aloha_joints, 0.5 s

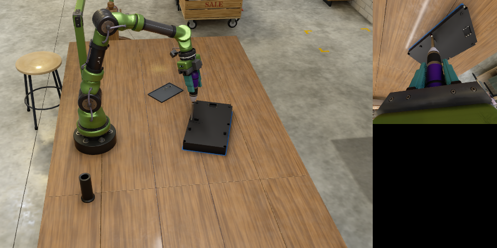R joints 1 10 17 104 -40 70 51, 410 50 970, 21 -20 -96, 71 71 0, 39. Camera 143 -1389 1902, 13 78 -61, 99 -14 3
[0.014, 0.181, 0.302, 1.809, -0.700, 1.222, 0.895, 0.42]

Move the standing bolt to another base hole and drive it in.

[0.011, 0.176, 0.303, 1.824, -0.698, 1.212, 0.908, 0.31]
